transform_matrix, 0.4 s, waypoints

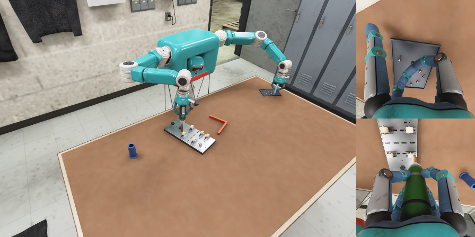R 420 -401 210, 0 -3 -100, -58 -82 2, 27, tips 0 -21 121, 22 0 122, 0 19 123, -19 0 122. L 490 531 28, 0 0 -100, 95 33 0, 0, tips 0 6 110, 81 0 120, 0 -5 110, -80 0 120. Base. Camera 1071 -954 895, -60 48 -65, 63 78 0
right matrix: 0.816 -0.579 0.002 0.420 -0.578 -0.815 -0.025 -0.401 0.016 0.020 -1.000 0.210; gripper: 0.027; thumb: 0.000 -0.021 0.121; index: 0.022 0.000 0.122; middle: 0.000 0.019 0.123; ring: -0.019 0.000 0.122
left matrix: -0.325 0.946 -0.001 0.490 0.946 0.325 -0.002 0.531 -0.002 -0.001 -1.000 0.028; gripper: 0.000; thumb: 0.000 0.006 0.110; index: 0.081 0.000 0.120; middle: 0.000 -0.005 0.110; ring: -0.080 0.000 0.120
base: 0.000 0.000 0.000

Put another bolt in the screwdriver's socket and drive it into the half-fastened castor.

right matrix: 0.816 -0.578 0.002 0.420 -0.578 -0.816 -0.025 -0.401 0.016 0.019 -1.000 0.212; gripper: 0.013; thumb: 0.000 0.009 0.100; index: -0.021 -0.001 0.085; middle: 0.000 -0.024 0.084; ring: 0.022 -0.001 0.086
left matrix: -0.325 0.946 -0.002 0.489 0.946 0.325 -0.003 0.531 -0.002 -0.002 -1.000 0.030; thumb: 0.000 0.001 0.107; index: 0.084 0.000 0.117; middle: 0.000 0.003 0.104; ring: -0.076 0.000 0.122
